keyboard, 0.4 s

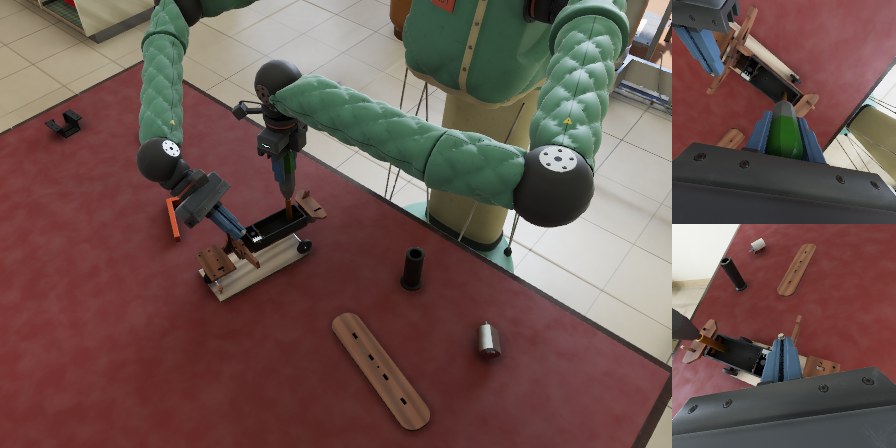R -199 907 794, 69 64 -33, -43 0 -90, 3. L -102 826 891, -1 100 -1, 48 1 88, 33. Camera 1057, 0 74 67, 100 0 0

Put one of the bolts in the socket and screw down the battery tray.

R> d2 f9 s2 x2 L> f1 x13
